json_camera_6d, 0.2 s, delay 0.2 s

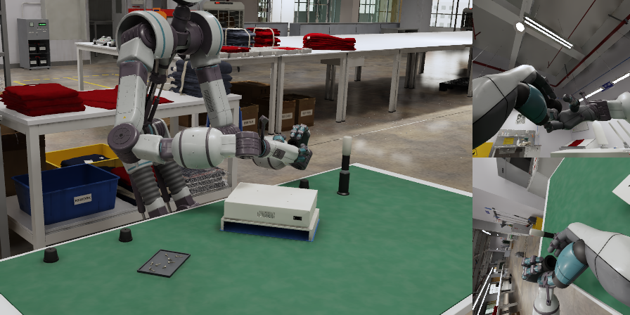R 205 -51 2148, 28 -25 93, 83 54 -11, 56, tips 21 20 153, 33 96 154, 9 96 155. L 217 -57 2191, -29 25 -93, -28 90 33, 24, tips 21 -37 153, 33 -80 154, 10 -82 154. Base. Camera 715, 3 -97 -26
{"right": {"position": [0.205, -0.051, 2.148], "rotation": [0.474, -0.803, -0.361, 0.834, 0.542, -0.110], "gripper": 0.056, "thumb": [0.021, 0.020, 0.153], "index": [0.033, 0.096, 0.154], "middle": [0.009, 0.096, 0.155]}, "left": {"position": [0.217, -0.057, 2.191], "rotation": [-0.917, -0.352, 0.189, -0.280, 0.903, 0.326], "gripper": 0.024, "thumb": [0.021, -0.037, 0.153], "index": [0.033, -0.080, 0.154], "middle": [0.010, -0.082, 0.154]}, "base": [0.000, 0.000, 0.000]}

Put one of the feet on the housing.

{"right": {"position": [0.209, -0.052, 2.159], "rotation": [0.474, -0.803, -0.361, 0.833, 0.542, -0.111], "gripper": 0.043, "thumb": [0.021, 0.027, 0.153], "index": [0.033, 0.090, 0.154], "middle": [0.009, 0.088, 0.155]}, "left": {"position": [0.217, -0.057, 2.191], "rotation": [-0.917, -0.352, 0.189, -0.279, 0.903, 0.326], "gripper": 0.010, "thumb": [0.021, -0.049, 0.150], "index": [0.033, -0.075, 0.152], "middle": [0.010, -0.076, 0.152]}, "base": [0.000, 0.000, 0.000]}
